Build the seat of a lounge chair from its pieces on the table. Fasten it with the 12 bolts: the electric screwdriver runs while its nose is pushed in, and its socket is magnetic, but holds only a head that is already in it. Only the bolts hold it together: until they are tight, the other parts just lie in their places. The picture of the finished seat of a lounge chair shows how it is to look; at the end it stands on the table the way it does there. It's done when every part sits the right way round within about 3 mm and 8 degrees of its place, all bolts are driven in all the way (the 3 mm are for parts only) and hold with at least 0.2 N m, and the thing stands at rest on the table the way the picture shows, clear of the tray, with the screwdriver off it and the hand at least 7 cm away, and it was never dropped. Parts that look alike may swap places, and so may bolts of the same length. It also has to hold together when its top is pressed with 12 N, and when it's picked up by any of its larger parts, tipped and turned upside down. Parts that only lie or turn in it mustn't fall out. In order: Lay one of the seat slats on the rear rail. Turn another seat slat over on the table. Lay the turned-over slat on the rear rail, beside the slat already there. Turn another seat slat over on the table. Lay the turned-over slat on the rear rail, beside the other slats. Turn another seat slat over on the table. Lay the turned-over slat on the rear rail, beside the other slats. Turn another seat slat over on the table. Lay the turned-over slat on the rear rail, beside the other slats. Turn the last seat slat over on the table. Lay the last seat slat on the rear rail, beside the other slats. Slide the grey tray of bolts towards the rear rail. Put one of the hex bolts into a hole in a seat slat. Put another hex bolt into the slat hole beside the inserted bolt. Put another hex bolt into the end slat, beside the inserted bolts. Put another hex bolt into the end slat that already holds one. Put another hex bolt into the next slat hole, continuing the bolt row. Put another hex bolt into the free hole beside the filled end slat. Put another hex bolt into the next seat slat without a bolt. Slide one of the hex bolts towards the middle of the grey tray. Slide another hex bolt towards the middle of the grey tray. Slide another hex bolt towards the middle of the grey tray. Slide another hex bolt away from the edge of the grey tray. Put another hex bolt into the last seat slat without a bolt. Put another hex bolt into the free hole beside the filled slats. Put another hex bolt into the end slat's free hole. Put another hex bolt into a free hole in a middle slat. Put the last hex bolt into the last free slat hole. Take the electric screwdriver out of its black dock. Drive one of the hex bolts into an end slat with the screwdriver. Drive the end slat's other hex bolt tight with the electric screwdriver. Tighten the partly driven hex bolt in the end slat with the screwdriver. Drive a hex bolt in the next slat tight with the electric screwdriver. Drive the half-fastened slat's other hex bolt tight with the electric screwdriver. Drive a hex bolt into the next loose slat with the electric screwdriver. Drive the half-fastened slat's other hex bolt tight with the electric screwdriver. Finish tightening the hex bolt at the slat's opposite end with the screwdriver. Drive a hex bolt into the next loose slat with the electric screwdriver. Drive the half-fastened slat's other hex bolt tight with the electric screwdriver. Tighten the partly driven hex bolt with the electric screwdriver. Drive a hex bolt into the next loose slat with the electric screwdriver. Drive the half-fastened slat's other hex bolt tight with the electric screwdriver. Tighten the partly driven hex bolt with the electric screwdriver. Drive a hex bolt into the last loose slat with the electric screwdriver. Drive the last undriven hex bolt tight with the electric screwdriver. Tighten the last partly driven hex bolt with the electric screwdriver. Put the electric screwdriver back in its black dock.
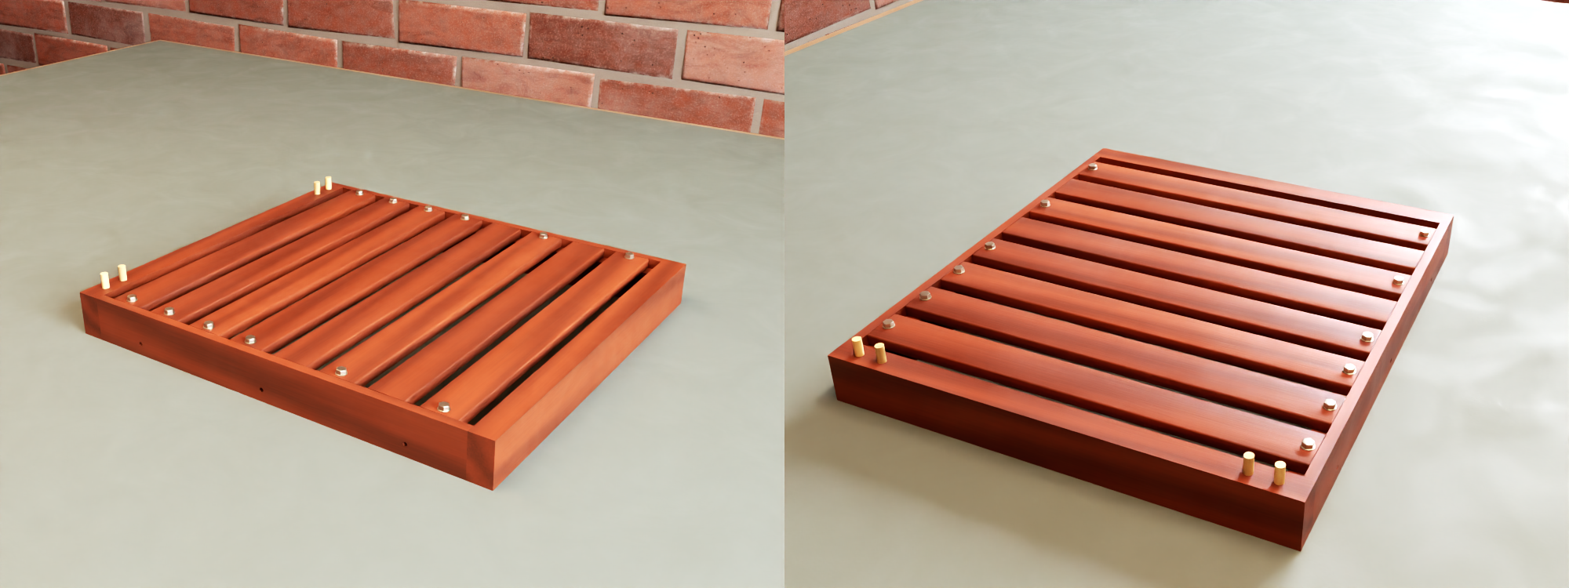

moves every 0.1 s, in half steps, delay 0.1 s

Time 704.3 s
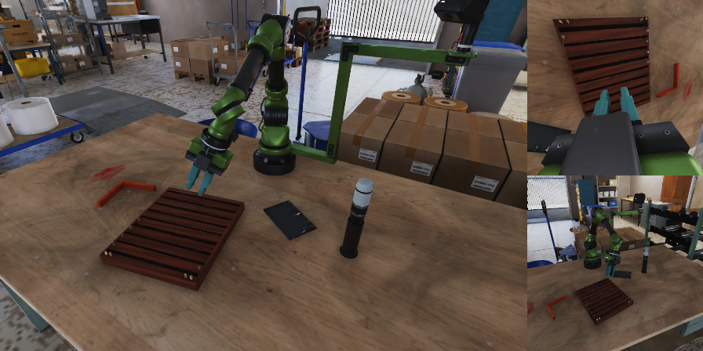C533 R459605396458591498411459520022e508521463

R576494507524448510500
R572498509524448510500
R569502514526448511500
R569504519526448511500
R568506521526448511500
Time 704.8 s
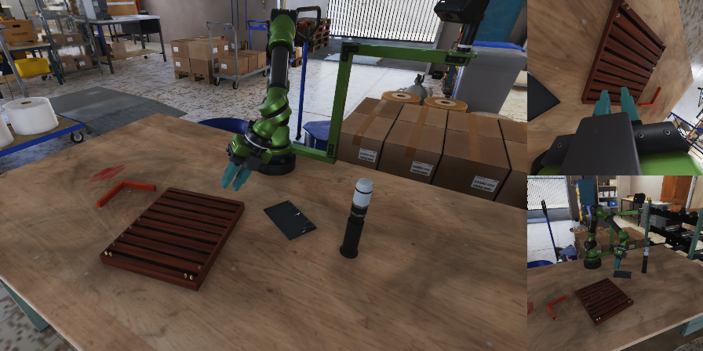C533 R480605399450586495420452464022e513519470

R566516524527450512500
R565522528526450514500
R561526530526450514500
R558530531526450514500
R557534533527450517500
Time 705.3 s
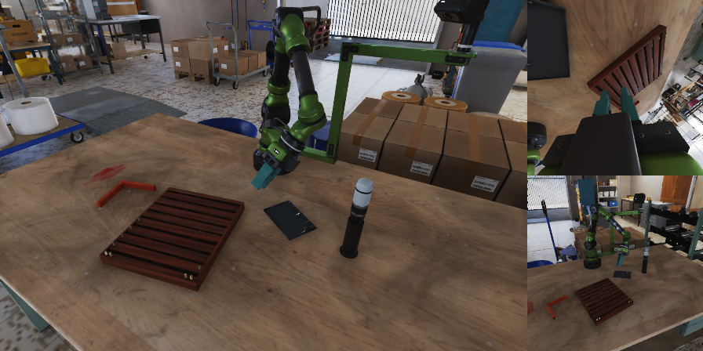C533 R498610406442581489456458420022e517517474

R556538535527450517500
R554544535527450517500
R549548540527452517500e515510476
R543554543528454520500
R535558544526456519500e522518459
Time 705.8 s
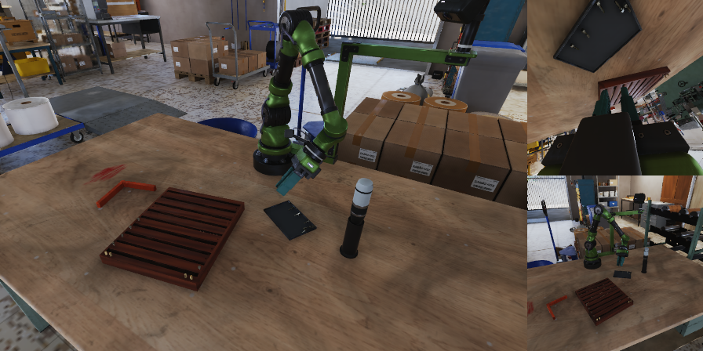C533 R513622417436574480506479402022e522519471

R533560540523460517500
R528554533518468512500e523526453
R523538521513478509500
R512524511509488505500
Re500508487
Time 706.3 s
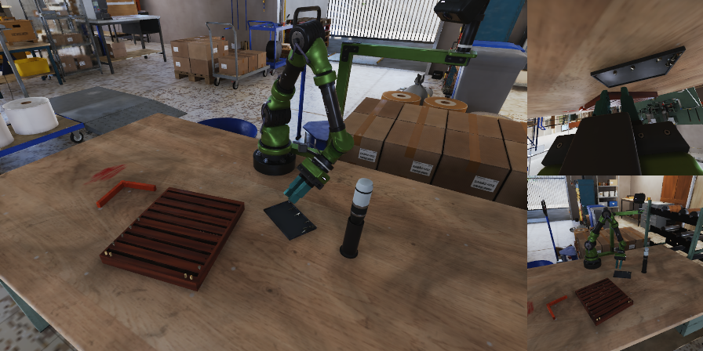C533 R521636425433569473537499407022e529525459

R502502501
R500500500500500500500
hold
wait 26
R501500498500500500488
R502500496
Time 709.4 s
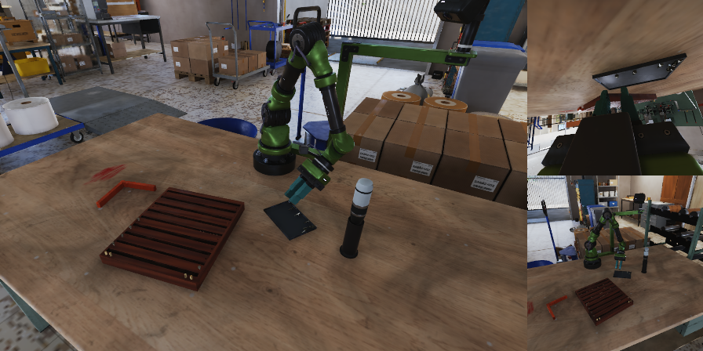C533 R521636426433570473538500407022e529526458

R503504495
R503510495
R503516495500502500500
R503518495
R502518496
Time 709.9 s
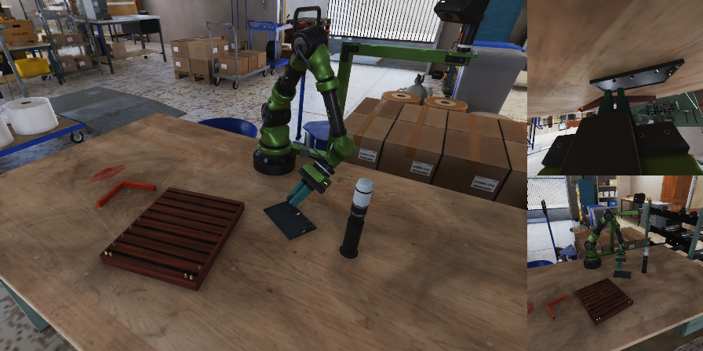C533 R522639424433569474537500407010e530528455

R501514498
R500512500
R502510501
R502508501
hold
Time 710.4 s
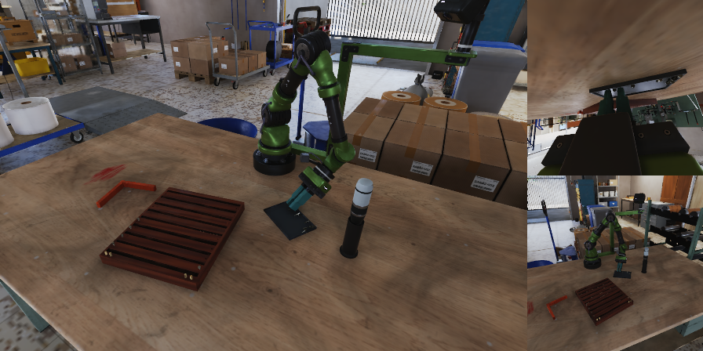C533 R522643424433569474537500407010e532531452

R500504500
R500504500500500500490
hold
hold
hold
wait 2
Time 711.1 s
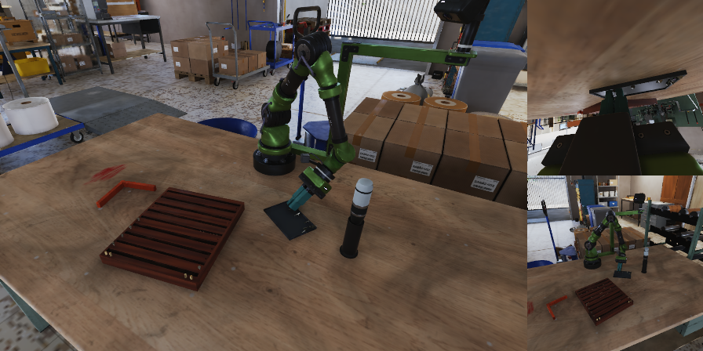C533 R522643424433569473537500407006e533531452

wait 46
R500502500
R500498500
R499490497
R497478496499502497500
R498468492497504496500
R492462480494512490500
